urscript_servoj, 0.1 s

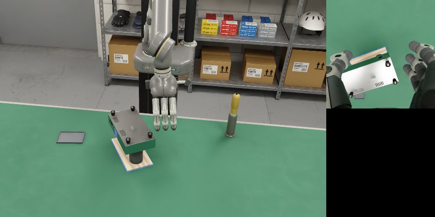R joints -13 23 -5 100 -9 64 -21, 602 103 226, 4 9 -100, 99 12 5, 120, tips 0 -75 176, 30 68 178, 0 68 178, -30 69 178. Torso joints 712. Base. Camera 1739 199 1031, -82 -8 -56, -11 99 3
servoj([-0.2231, 0.3944, -0.0946, 1.7480, -0.1578, 1.1220, -0.3713])
rq_move(54)
set_thumb([0.000, -0.075, 0.176])
set_index([0.030, 0.068, 0.178])
set_middle([0.000, 0.068, 0.178])
set_ring([-0.030, 0.069, 0.178])
set_torso([0.712])
set_base([0.000, 0.000, 0.0000])

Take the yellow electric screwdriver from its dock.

servoj([-0.2698, 0.3373, -0.0446, 1.8033, -0.1887, 1.1234, -0.4379])
rq_move(83)
set_thumb([0.000, -0.068, 0.176])
set_index([0.030, 0.056, 0.178])
set_middle([0.000, 0.056, 0.178])
set_ring([-0.030, 0.058, 0.178])
set_base([0.000, 0.000, 0.0001])
